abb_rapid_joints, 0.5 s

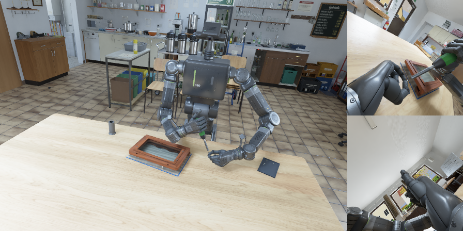R joints 17 5 -26 86 137 -68 -22, 350 58 268, -62 71 34, 75 41 51, 0, tips 65 95 79, 22 40 70, 5 35 66, -11 33 65, -27 35 69. L joints 22 43 -45 85 134 -41 -18, 417 100 71, -31 -91 -27, -95 33 1, 0, tips 18 -41 105, 19 -53 107, 6 -45 63, -10 -43 56, -22 -42 51. Torso joints 310. Base. Camera 1392 79 779, -87 -17 -45, -23 97 7
T_ROB_R: MoveAbsJ [16.5,4.7,-25.7,85.7,136.6,-67.5,-22.3], vmax, fine, tool0;
T_ROB_R: g_MoveTo 0.0;
T_ROB_R: Set_thumb [65.4,95.2,79.5];
T_ROB_R: Set_index [22.1,40.2,69.7];
T_ROB_R: Set_middle [5.0,35.5,65.6];
T_ROB_R: Set_ring [-11.2,33.3,65.0];
T_ROB_R: Set_little [-27.1,34.9,68.7];
T_ROB_L: MoveAbsJ [22.2,43.4,-44.9,85.4,134.0,-41.3,-17.6], vmax, fine, tool0;
T_ROB_L: g_MoveTo 0.0;
T_ROB_L: Set_thumb [18.4,-40.9,105.5];
T_ROB_L: Set_index [19.0,-53.2,107.2];
T_ROB_L: Set_middle [6.5,-44.8,62.6];
T_ROB_L: Set_ring [-10.0,-43.1,55.9];
T_ROB_L: Set_little [-21.6,-41.6,50.6];
Set_torso [310.2];
Set_base [0.0,0.0,0.0];

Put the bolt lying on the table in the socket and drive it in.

T_ROB_R: MoveAbsJ [16.6,4.8,-25.7,85.7,136.6,-67.6,-22.4], vmax, fine, tool0;
T_ROB_R: Set_thumb [64.1,96.0,79.6];
T_ROB_R: Set_index [22.3,40.8,66.1];
T_ROB_R: Set_middle [5.5,38.3,60.8];
T_ROB_R: Set_ring [-11.4,35.6,60.2];
T_ROB_R: Set_little [-27.9,36.0,66.6];
T_ROB_L: MoveAbsJ [25.0,43.3,-46.7,84.1,133.2,-44.2,-15.4], vmax, fine, tool0;
T_ROB_L: g_MoveTo 0.3;
T_ROB_L: Set_thumb [17.4,-44.9,103.5];
T_ROB_L: Set_index [20.1,-47.4,103.2];
T_ROB_L: Set_middle [6.5,-44.6,63.3];
T_ROB_L: Set_ring [-10.2,-43.4,55.7];
T_ROB_L: Set_little [-20.9,-40.8,51.2];
Set_base [0.0,-0.1,0.0];
